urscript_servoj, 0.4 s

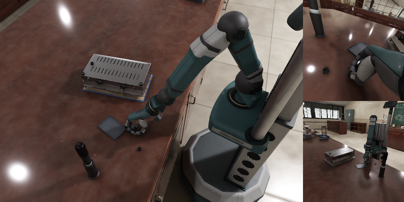R joints -47 21 128 -14 42, 391 405 2, -13 45 -89, 97 26 -1, 0, tips 18 36 106, 19 53 108, 7 43 70. Torso joints 439. Base. Camera 13 847 944, 34 -53 -78, -84 -53 -1
servoj([-0.8208, 0.3654, 2.2388, -0.2375, 0.7258])
rq_move(255)
set_thumb([0.018, 0.036, 0.106])
set_index([0.019, 0.053, 0.108])
set_middle([0.007, 0.043, 0.070])
set_torso([0.439])
set_base([0.000, 0.000, 0.0000])

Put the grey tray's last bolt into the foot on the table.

servoj([-0.8220, 0.3362, 2.2401, -0.2103, 0.7267])
set_thumb([0.018, 0.038, 0.106])
set_index([0.019, 0.052, 0.107])
set_middle([0.006, 0.043, 0.070])
set_base([0.000, 0.000, -0.0005])
